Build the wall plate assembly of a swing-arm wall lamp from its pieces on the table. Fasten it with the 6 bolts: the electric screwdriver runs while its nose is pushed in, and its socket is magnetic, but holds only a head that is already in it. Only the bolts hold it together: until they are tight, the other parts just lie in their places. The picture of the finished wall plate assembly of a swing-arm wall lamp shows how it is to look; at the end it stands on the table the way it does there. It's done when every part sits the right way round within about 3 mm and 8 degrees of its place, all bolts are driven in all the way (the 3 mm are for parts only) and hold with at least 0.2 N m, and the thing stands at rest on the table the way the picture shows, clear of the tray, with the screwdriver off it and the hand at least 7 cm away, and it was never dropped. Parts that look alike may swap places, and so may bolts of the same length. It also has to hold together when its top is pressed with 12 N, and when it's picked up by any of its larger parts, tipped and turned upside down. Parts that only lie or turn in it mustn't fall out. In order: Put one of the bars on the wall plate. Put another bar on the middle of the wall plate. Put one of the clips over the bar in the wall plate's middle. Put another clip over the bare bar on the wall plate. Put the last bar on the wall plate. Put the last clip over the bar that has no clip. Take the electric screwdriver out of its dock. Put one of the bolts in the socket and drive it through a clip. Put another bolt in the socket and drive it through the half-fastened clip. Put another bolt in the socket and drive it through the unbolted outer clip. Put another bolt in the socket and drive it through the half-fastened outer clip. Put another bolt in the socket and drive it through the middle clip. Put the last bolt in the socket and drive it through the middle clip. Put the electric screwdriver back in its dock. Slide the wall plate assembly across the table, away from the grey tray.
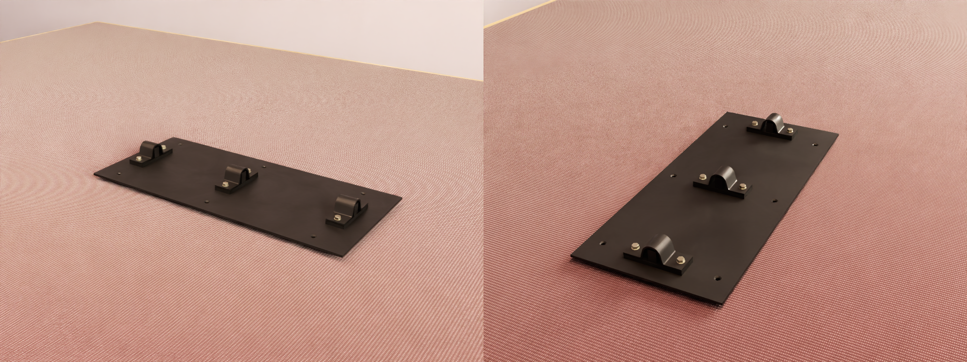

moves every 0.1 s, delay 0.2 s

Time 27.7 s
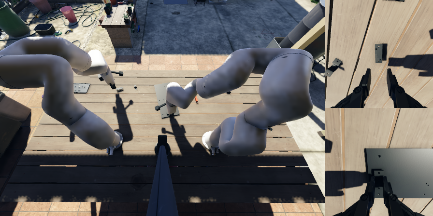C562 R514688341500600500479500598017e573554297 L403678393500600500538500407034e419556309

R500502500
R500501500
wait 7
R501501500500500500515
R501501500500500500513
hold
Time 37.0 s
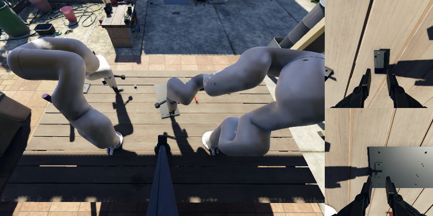C562 R513677341500600500479500598030e583554292 L404689394500600500538500407034e424559318

hold
R500500500
hold
hold
hold
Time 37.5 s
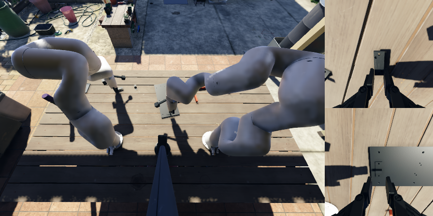C562 R513676341500600500479500598030e583554292 L403689394500600500538500407019e425560319

hold
hold
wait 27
R500500501499500500504
R500499502499500501500 L500498500
R499497506499501503500 L500495500
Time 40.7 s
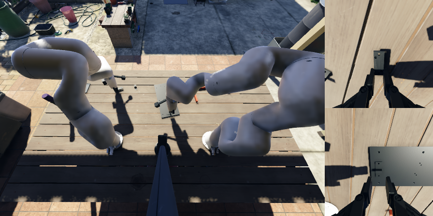C562 R513676341500600499479501598030e583554292 L403689394500600500538500407019e425560319

R497494513498503507500 L500490500
R495490523496505512500 L500486499
R494486534493507516500 L501479500500499499500
R494484539491508519500 L503476500501498497500
R494482541490509521500 L509474502502497493500
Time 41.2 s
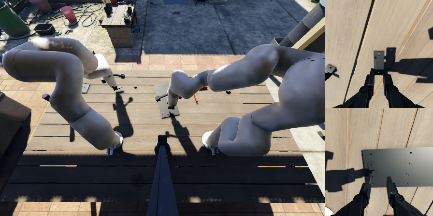C562 R511672351483598493485504599034e584554294 L404683394501600500539500408019e422557313

R493480541490509521500 L518478502503496489500
R491477544489509521500 L525481505504494484500
R490476545488508521500 L530485505505493479500
R490476545487507521500e461510526 L532485506505492477500
R491477546486507521500 L533486506504491476500
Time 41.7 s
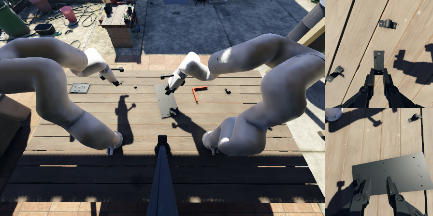C562 R507661374445581481497521598034e574555302 L414671395525597508546496412019e415555304

R491477545486506521500 L535486506504491475500
R492478545485506521500 L535486506504492474500
R493478544484505520500 L535486506503493474500
R493479542484504520500 L535486507502493474500
R493480541483504520500 L534485507501494474500
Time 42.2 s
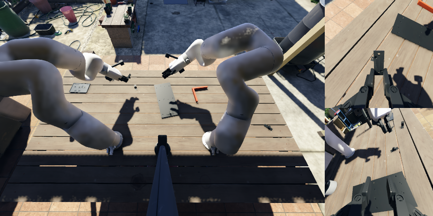C562 R502648399417548472496544589034e557566323 L433664399563575521554478419019e415555303

R492483538484503519500 L533485507501494474500
R489487529487502516500 L532484506501495474500
R484491520489501512500 L533485505500496473500
R479495509493500508500e495516512 L533485506500496472500
R476499499496500504500 L531486506500497473500
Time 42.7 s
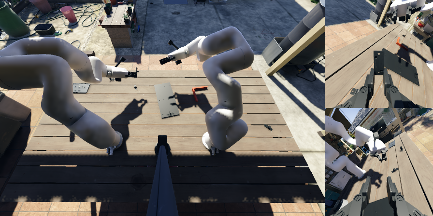C562 R496639418406514468484562577034e558582343 L452655402588537529545454424019e419557311

R475501495498501502500 L530486506500498474500e517514531
R478503494 L527488505500499477500
R482503494 L521491504499500481500
R487500496 L515494502499500486500
R493500498500500500500 L509497501500500492500
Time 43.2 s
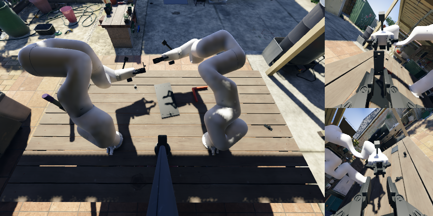C562 R484639416406510468481564575034e554584343 L468647405595495532522437425019e426563325

R497500499 L505500500500500496500
hold
hold
hold
hold
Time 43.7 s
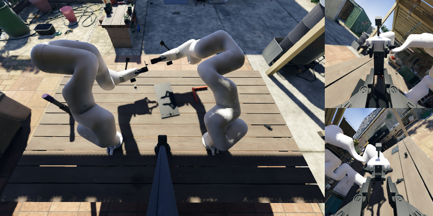C562 R483639415406510468481564575034e553584342 L470647405594490532518436425019e428565328

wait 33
R499500500
R498500499
R495500498
R490500496
R486500495
R486501494
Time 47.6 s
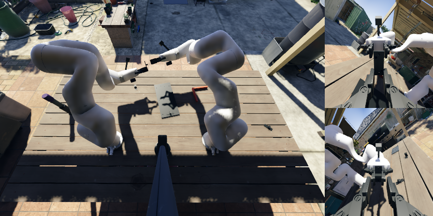C562 R479639414406509468481564575034e552584342 L470647405594490532518436425019e428565328

R489501496500501501500
R491501497
R492501497500500500466
R494501498
hold
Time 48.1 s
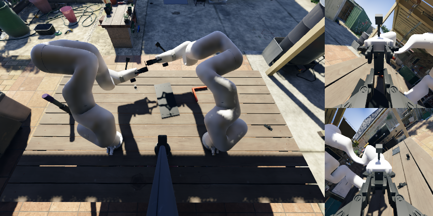C562 R474640412406509468481564575034e551583340 L470647405594490532518436425019e428565328

hold
hold
R500500500
hold
hold
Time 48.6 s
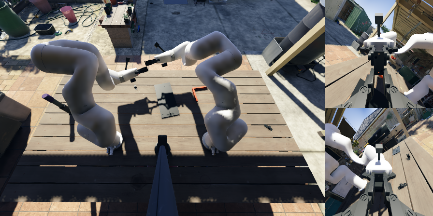C562 R474640412406509468481564575017e550584340 L470647405594490532518436425019e428565328

hold
hold
hold
hold
L500500500500500500515
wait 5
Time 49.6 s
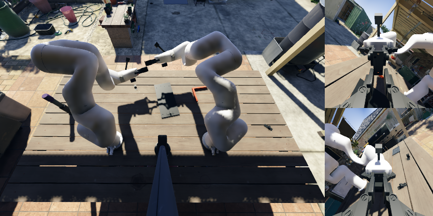C562 R474640413405509469481563575017e550584340 L470647405594490531518436425030e428565328

hold
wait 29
L499500500
R502499501 L498500499
R506499501 L492501498
R512499502501500499500 L487502496
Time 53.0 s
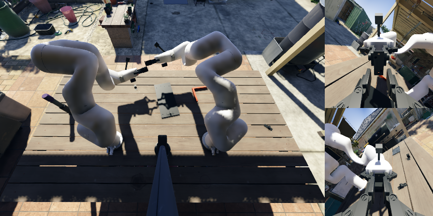C562 R474640412406509468481564575017e550583340 L470647405594490532518436425034e428565328

R517498498504500497500 L481503494499500501500
R520497492507500494500e502485487 L478504492498500502500
R521498483511499490500 L476505494494500506500
R522501474514497487500 L480508495490501510500
R523500470517496484500 L486509497486500514500
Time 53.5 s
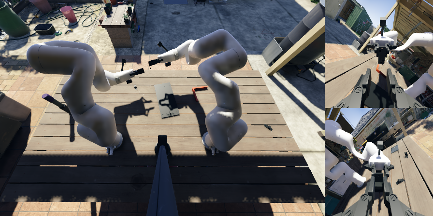C562 R482639410406517470485559580017e552576334 L460649402594494533521434427034e424564327

R522500467518495482500 L490512498481499518500
R522499466518493482500 L492512500480498521500
R523501466518493481500 L492513501479496522500
R522505467517493480500 L492513501479494522500
R518509469516492479500 L492511501480493522500
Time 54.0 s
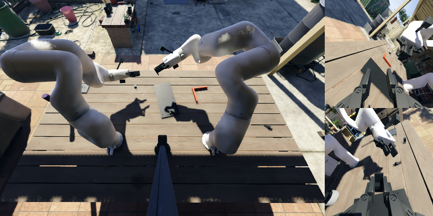C562 R496639391421556474491531595017e563559312 L453656401588537529547424455034e420557311

R514518473514492478500 L493511501481493523500
R510526479513493477500 L493512501482492524500
R505535482511494477500 L492513500483490524500
R502536486511495477500 L492511500484489523500
R502540487511495476500 L493511500485489523500
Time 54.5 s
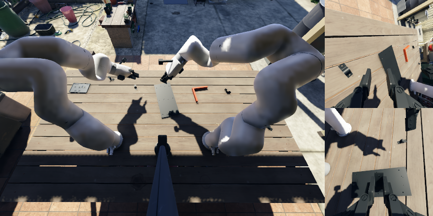C562 R503649378450585482486512598017e575555301 L448662401564574521577438486034e417555303

R502540488510495477500 L493512500486488524500
R503538490508496479500 L494513500487488524500
R502535492507497483500 L493513500489488523500
R502532494505498487500 L493516500491490520500
R502529497503498492500e475507501 L494518500493492516500
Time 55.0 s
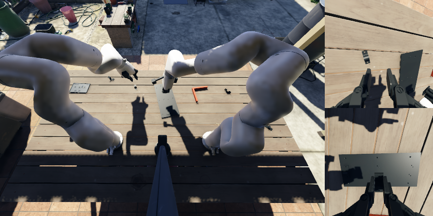C562 R504670372489599495481502598017e565557302 L444668401523597508595476518034e422556307

R501521500502499497500 L496519499495494511500
R501516499 L499516499498497506500
R500510499 L500512499499499503500e512504506
R499505499 L499507499
R499501500
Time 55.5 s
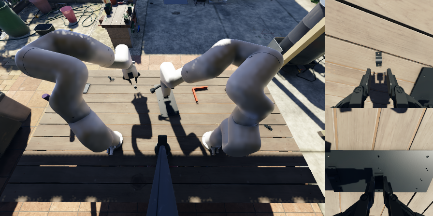C562 R505682371500600499478500598017e556560303 L442677401500600501595500531034e431559314

hold
hold
R500500500
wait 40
R500501500
R500502500
R500505500
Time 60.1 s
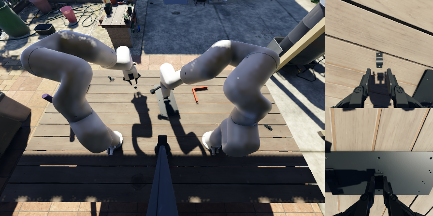C562 R505683371499600500479500598017e555560303 L442678401500600500595500531034e431559314

R500508500
R500509499
R500508500
R500507500
R500505500
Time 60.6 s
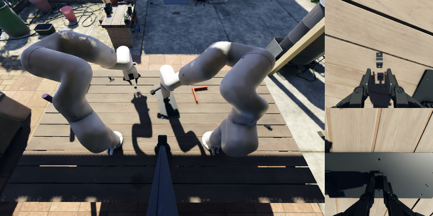C562 R505686371499600500478500598017e553561304 L442678401500600500595500531034e431559314

R500503500
hold
hold
R500501500
hold
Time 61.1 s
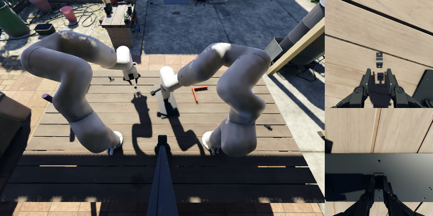C562 R505688371500600499479501598017e552562305 L442678401500600500595500531034e431559314

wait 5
R500501500500500500514
R500501500500500500513
hold
hold
hold
hold
R500500500
hold
hold
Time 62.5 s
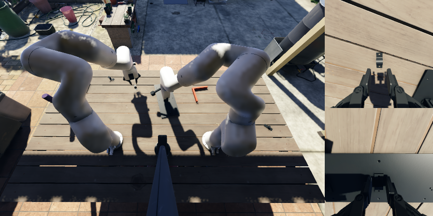C562 R505689371500600499479500598030e552562305 L442678401500600500595500531034e431559314

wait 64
R500499500 L500501500
R500498499 L500503501
R500495499 L500507501
R500490499 L500512502500499500500
R500485501 L500516502
R500482501 L500516501
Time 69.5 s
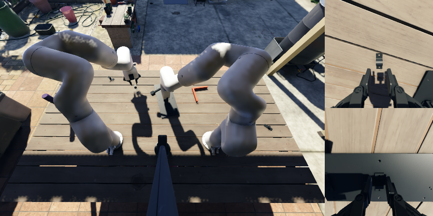C562 R505687370500600499478500598030e553561304 L442680401500600500595500531034e433560316

R500483500 L500514501
R500483500 L499512501
R501486500 L500509500500500500466
R500491500 L501505500
R500496499 L500503500
